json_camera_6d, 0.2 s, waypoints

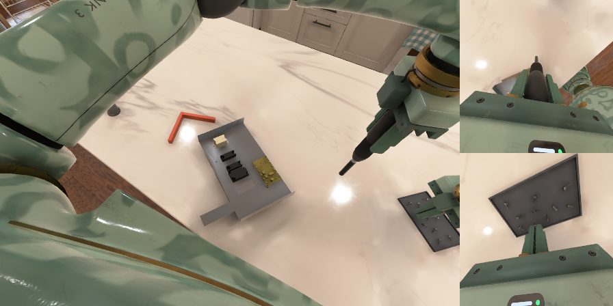R 517 161 569, -9 53 85, 8 85 -52, 2. L 262 -28 375, -1 53 85, -20 83 -52, 35. Base. Head 28 58. Camera 599, 0 -53 -85
{"right": {"position": [0.517, 0.161, 0.569], "rotation": [0.993, -0.018, 0.114, 0.075, 0.850, -0.522], "gripper": 0.002}, "left": {"position": [0.262, -0.028, 0.375], "rotation": [0.980, 0.173, -0.098, -0.199, 0.828, -0.525], "gripper": 0.035}, "base": [0.000, 0.000, 0.000], "head": [0.490, 1.011]}

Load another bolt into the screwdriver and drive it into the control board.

{"right": {"position": [0.503, 0.150, 0.556], "rotation": [0.977, 0.210, 0.044, -0.161, 0.853, -0.497], "gripper": 0.000}, "left": {"position": [0.261, -0.029, 0.374], "rotation": [0.980, 0.173, -0.098, -0.199, 0.828, -0.524], "gripper": 0.025}, "base": [0.000, 0.000, 0.000], "head": [0.489, 1.011]}
